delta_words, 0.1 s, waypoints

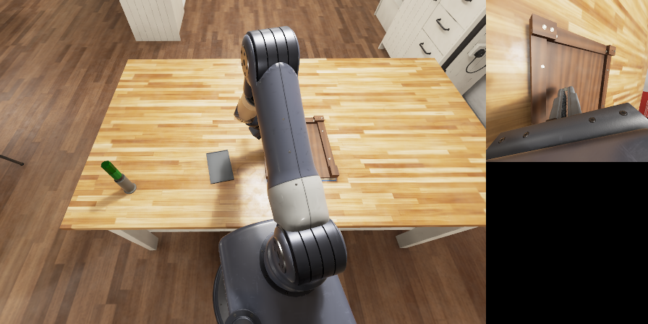R 135 741 584, 56 80 21, 73 -59 35, 6. Base. Camera 1580, 0 86 51, 100 0 0

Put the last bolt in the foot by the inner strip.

R right 83 up 1 away 44 tipaway 17 cw 23 tipleft 13 close 6 B500500500
